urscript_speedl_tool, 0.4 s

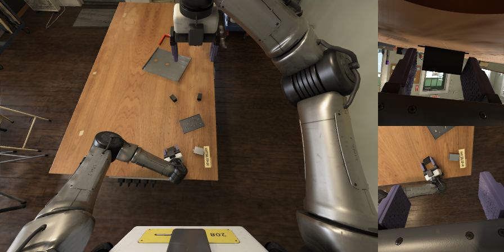R 15 262 324, 0 100 -1, 100 0 0, 94. L -105 751 136, -30 60 74, -93 0 -38, 61. Base. Head 0 69. Camera 777, 0 93 36, 100 0 0

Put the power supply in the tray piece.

speedl(in_tool([0.000, 0.000, 0.000, 0.00, 0.00, 0.00]), a=5) # right
rq_move(0) # right
speedl(in_tool([-0.005, 0.001, 0.008, 0.00, 1.11, 0.00]), a=5) # left
rq_move(90) # left
set_base([0.000, 0.000, 0.000])
set_head([0.00, 0.00])
